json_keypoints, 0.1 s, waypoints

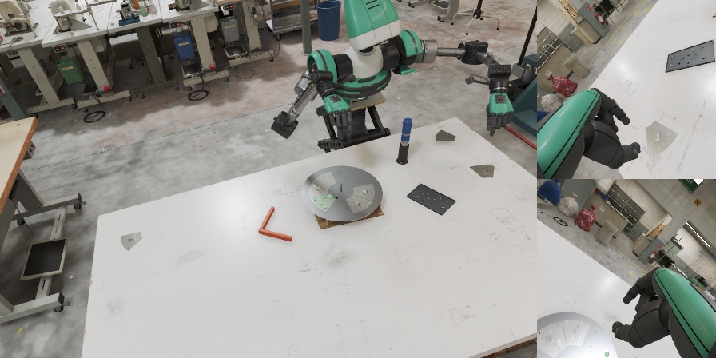R 572 -296 305, 42 1 -91, 91 1 42, 18, tips 15 24 125, 15 70 125, 6 43 74, -10 40 66, -21 39 59. L 606 285 163, 14 -6 -99, -88 46 -15, 18, tips 15 -24 125, 15 -70 126, 6 -43 74, -10 -40 66, -22 -39 60. Base. Camera 1572 -741 1064, -75 11 -66, 25 96 -13
{"right": {"points": [522.0, -296.9, 413.6, 555.1, -296.4, 296.7, 589.7, -295.9, 312.7], "thumb": [15.2, 23.7, 124.6], "index": [14.9, 70.2, 125.3], "middle": [6.5, 43.5, 73.9], "ring": [-10.0, 39.8, 65.9], "little": [-20.8, 38.9, 59.4]}, "left": {"points": [589.6, 292.4, 281.5, 589.6, 293.9, 160.0, 622.6, 276.7, 165.7], "thumb": [14.9, -24.1, 124.7], "index": [14.6, -70.3, 125.6], "middle": [6.1, -43.3, 74.4], "ring": [-9.8, -40.1, 66.0], "little": [-21.6, -39.1, 59.7]}, "base": [0.0, 0.0, 0.000]}

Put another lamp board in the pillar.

{"right": {"points": [521.6, -297.0, 414.0, 554.0, -296.4, 296.8, 589.9, -296.0, 313.3], "thumb": [15.4, 24.1, 124.2], "index": [15.3, 70.5, 125.7], "middle": [6.4, 43.6, 74.1], "ring": [-10.1, 40.5, 65.2], "little": [-20.7, 39.1, 59.1]}, "left": {"points": [622.0, 283.5, 236.7, 614.6, 290.5, 115.7, 644.5, 268.6, 118.3], "thumb": [15.0, -23.9, 124.7], "index": [14.6, -70.1, 125.6], "middle": [6.0, -43.3, 74.5], "ring": [-9.8, -40.2, 65.1], "little": [-21.5, -39.1, 58.9]}, "base": [-0.1, -0.5, 0.000]}
